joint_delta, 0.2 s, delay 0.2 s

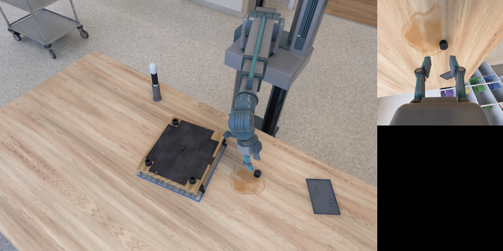R joints -20 88 67 69 18 -88 -69, 585 276 104, -11 30 -95, -99 1 12, 42. Torso joints 605. Base. Camera 1215 450 1032, -52 -40 -76, -59 80 -2

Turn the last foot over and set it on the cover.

R459487498498433506289500 B500500500
